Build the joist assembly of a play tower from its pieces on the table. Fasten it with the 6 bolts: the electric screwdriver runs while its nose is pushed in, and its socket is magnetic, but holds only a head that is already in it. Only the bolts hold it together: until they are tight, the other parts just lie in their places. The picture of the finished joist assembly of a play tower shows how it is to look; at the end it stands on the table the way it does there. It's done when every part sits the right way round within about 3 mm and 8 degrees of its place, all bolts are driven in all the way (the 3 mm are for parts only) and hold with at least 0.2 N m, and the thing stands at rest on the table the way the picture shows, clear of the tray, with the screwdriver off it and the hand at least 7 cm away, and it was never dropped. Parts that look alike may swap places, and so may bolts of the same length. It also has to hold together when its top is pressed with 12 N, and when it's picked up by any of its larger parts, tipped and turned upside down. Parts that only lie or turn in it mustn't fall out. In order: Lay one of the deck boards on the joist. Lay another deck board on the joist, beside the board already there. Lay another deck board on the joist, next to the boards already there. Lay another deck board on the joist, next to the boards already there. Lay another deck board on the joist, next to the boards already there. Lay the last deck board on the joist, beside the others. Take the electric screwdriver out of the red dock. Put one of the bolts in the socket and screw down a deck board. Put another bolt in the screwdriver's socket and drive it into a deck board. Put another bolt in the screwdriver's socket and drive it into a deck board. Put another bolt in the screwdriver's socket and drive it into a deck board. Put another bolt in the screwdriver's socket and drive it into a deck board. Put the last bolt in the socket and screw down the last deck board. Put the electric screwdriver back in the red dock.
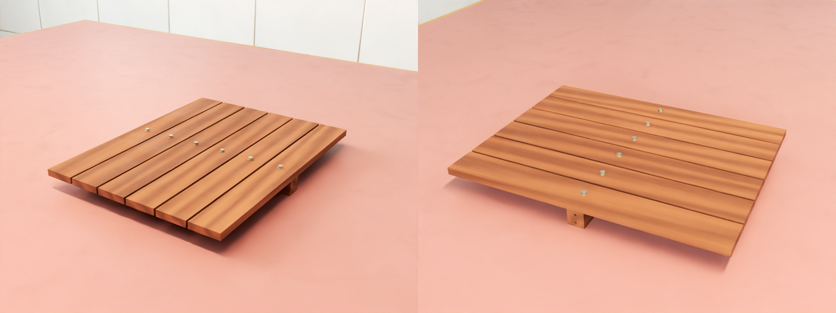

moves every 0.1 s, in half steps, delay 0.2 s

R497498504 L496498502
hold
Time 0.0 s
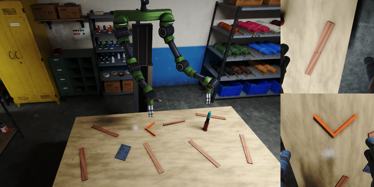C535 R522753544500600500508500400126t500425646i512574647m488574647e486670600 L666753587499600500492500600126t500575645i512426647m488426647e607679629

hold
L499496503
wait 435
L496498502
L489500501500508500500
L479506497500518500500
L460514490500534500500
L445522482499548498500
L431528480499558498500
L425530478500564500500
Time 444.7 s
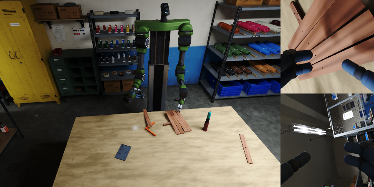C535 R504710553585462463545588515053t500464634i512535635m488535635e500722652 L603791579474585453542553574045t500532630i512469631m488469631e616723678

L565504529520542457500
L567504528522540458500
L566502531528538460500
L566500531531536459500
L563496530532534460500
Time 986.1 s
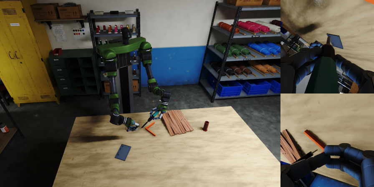C535 R489775506548586518412547511000t500496629i512504631m488503630e433757581 L528755522427562472562543434018t500518644i512483646m488483646e535742629

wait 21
R497496499499500503500t500502499i500497499m500499500 L508496507503500496500
R489496490498500505500t500504497i500495497m500497498 L525498515505496493500
R479494479495500509500i500496498 L550498525512492488500
R467496467493500514500t500499500i500500499m500502500 L574500534519488480500
R460496457493500517500t500493501i500506500m500508501 L591498538524486475500
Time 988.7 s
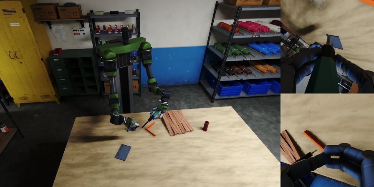C535 R488775505547586518412546511000t500497628i512504630m488502630e433757580 L529755523428563472563543435018t500518644i512483646m488483646e535742628

R453496452492498520500t500491502i500507501m500509502 L598498542526484472500
R448496447491498522500t500491501i500507500m500508501 L603498544528484471500
R446496444490498525500t500495501 L607496547529482468500
R446496442490498525500t500497500i500504500m500504500 L607496548529482468500
R446494442491498522500t500498500 L605502547527484469500
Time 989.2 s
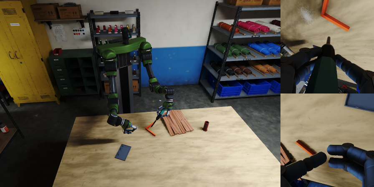C535 R480775496536592514407535508003t500489629i512509631m488510631e432752573 L548756531443579477576541449018t500518644i512483646m488483646e540740628

R447494445491500522500t500498500 L603504544528484471500
R450492446491500522500 L602506542528484471500
R450494446489500523500t500499500i500501500m500501500 L605502543530482470500
R445496446489498523500t500499500i500501500 L606502545529482468500
R446498448491498522500 L603502544527484469500
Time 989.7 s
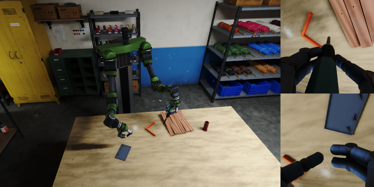C535 R466775482518598507402518505011t500485629i512513631m488513631e431741562 L573757541466594491590530469018t500518644i512483646m488483646e546733625

R450496451490498520500 L599502541527484469500
R460494459493500517500 L588502536525486473500
R472496469493500514500 L569500529519490480500
R482496482 L546500522513494485500
L524498513
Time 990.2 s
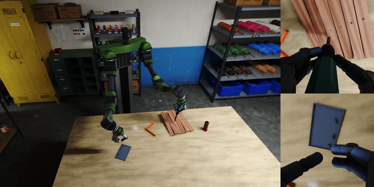C535 R456775471504600501400504503012t500484630i512514631m488514631e430734556 L593758548485599506597516484018t500518644i512483646m488483646e549728623

R496496500 L508498507503498496500
R499496503498500501500
hold
hold
hold
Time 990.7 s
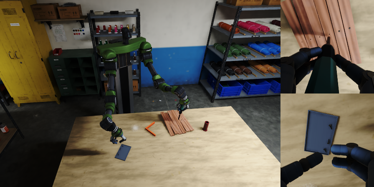C535 R454775468500600500400500503012t500484630i512514631m488514631e430731555 L599759551491599512599510488018t500518644i512483646m488483646e550726622

hold
hold
hold
hold
hold
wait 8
